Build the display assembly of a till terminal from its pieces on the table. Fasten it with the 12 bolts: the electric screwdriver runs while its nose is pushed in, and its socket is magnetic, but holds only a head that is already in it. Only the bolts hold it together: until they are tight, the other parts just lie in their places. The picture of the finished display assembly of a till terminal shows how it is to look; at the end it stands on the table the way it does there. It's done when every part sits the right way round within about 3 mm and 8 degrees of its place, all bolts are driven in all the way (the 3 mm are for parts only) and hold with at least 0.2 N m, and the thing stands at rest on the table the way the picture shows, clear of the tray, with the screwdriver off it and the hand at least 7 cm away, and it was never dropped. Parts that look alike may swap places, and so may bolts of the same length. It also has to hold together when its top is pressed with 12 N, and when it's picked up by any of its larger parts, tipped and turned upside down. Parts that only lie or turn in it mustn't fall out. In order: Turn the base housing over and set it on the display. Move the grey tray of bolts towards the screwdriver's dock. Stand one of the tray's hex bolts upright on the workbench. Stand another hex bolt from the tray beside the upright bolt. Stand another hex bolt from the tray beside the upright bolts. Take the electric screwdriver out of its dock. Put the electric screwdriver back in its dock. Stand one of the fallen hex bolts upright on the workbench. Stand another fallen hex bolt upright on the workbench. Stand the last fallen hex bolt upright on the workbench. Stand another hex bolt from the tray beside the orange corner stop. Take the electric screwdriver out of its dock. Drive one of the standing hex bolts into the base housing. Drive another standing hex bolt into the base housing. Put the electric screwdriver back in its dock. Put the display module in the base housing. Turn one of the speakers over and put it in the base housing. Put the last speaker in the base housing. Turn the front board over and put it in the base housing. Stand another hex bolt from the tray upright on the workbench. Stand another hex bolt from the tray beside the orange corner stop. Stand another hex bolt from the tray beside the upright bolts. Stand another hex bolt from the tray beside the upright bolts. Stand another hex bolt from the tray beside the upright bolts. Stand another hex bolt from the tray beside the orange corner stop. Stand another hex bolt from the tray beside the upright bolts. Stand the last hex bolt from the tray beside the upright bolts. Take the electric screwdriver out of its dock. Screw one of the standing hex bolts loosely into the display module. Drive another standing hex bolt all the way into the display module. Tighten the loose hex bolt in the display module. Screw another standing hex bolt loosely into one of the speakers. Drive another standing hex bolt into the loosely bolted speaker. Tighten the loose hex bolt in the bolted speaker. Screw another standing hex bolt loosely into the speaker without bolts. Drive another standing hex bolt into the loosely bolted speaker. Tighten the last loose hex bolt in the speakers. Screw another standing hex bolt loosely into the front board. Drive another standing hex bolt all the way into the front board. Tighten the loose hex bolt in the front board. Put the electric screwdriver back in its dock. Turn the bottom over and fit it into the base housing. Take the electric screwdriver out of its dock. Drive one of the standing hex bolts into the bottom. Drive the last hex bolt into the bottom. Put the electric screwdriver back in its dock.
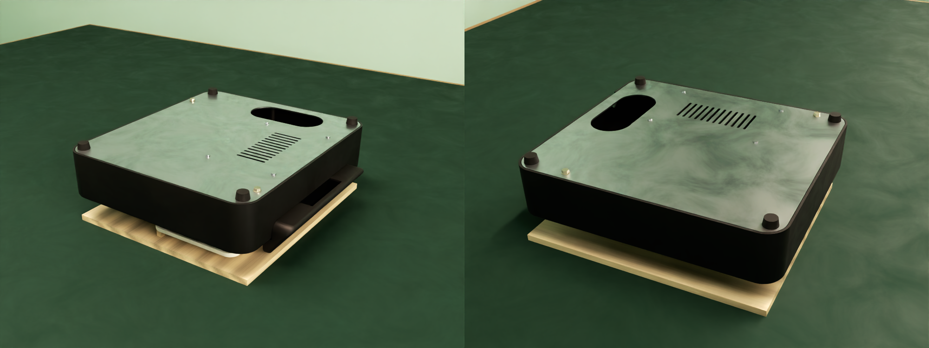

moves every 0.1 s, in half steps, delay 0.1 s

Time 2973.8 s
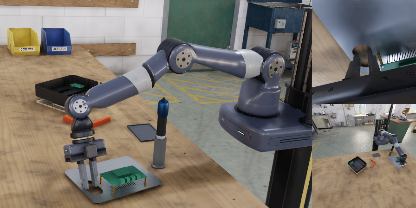C520 R466666527523592469581500559019e521578582

R504472502
R504456502
R506440502
R504424504
R504410504
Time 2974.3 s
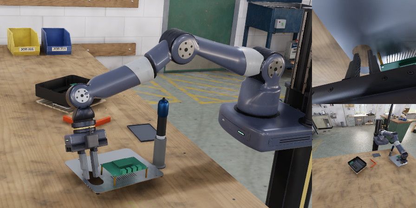C520 R467656527522592469581501559019e522570582

R502404506
R500396510
R498394510
R498396504
R500400500502502498500
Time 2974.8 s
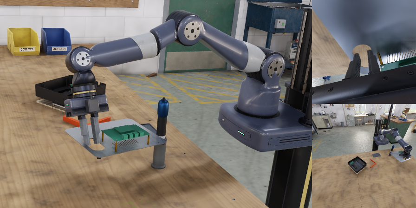C520 R466630529522592469581501559019e526556585

R504412502502506494500
R508428508500512490500
R510450514502522484500
R514466518505530478500
R516482520505536472500
